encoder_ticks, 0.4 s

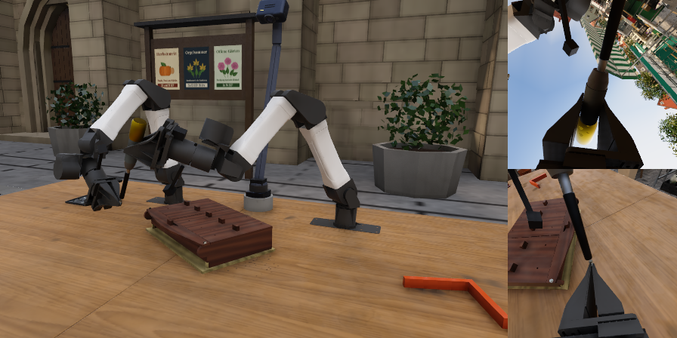R joints -17 10 125 36 35 99, 403 -234 100, 33 75 -57, 93 -38 3, 2. L joints 44 29 108 -69 70 24, 427 -163 245, 38 -85 35, 92 30 -26, 29. Camera 1119 433 368, -91 -37 -19, -38 93 1
1854,2158,3473,2458,2451,3173,2,2552,2378,3275,1268,2843,2322,29

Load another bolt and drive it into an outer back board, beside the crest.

1854,2158,3473,2458,2436,3173,0,2552,2378,3275,1268,2843,2322,24
